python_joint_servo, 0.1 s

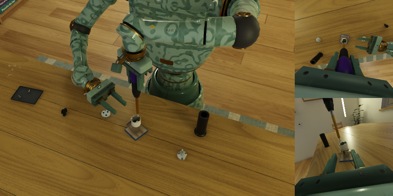R joints 13 40 -28 109 -77 43 -92, 443 -96 78, 34 93 -14, 94 -34 0, 44. L joints 122 11 -99 92 142 -102 85, 463 -7 267, 1 0 -100, -44 -90 0, 35. Torso joints 262. Base. Camera 1075 285 989, -60 -25 -76, -37 93 -1
right.servo_j([0.226, 0.706, -0.495, 1.897, -1.340, 0.749, -1.613])
right.gripper.move(0.044)
left.servo_j([2.132, 0.188, -1.721, 1.613, 2.480, -1.781, 1.481])
left.gripper.move(0.035)
torso.move(0.262)
base.move(0.000, 0.000, 0.000)

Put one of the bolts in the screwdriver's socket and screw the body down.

left.servo_j([2.129, 0.191, -1.723, 1.616, 2.475, -1.780, 1.479])
left.gripper.move(0.000)
